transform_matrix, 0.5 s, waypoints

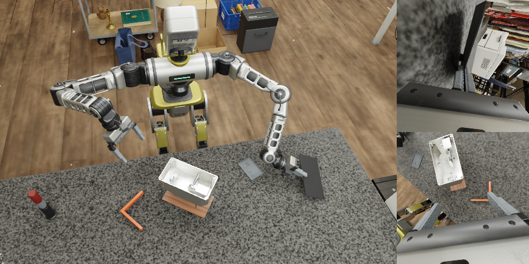R 427 -252 335, 32 39 -86, 77 -64 0, 110. L 539 505 55, 42 81 -41, 19 36 91, 1. Base. Camera 1125 -171 1316, -59 15 -79, 21 98 3
right matrix: 0.553 0.770 0.318 0.427 0.665 -0.638 0.388 -0.252 0.502 -0.003 -0.865 0.335; gripper: 0.110
left matrix: -0.890 0.186 0.416 0.539 0.456 0.360 0.814 0.505 0.002 0.914 -0.405 0.055; gripper: 0.001
base: 0.000 0.000 0.000

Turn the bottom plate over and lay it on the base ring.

right matrix: 0.553 0.770 0.318 0.427 0.665 -0.638 0.389 -0.253 0.502 -0.003 -0.865 0.335
left matrix: -0.893 0.181 0.411 0.538 0.449 0.367 0.815 0.496 -0.004 0.913 -0.409 0.095; gripper: 0.000
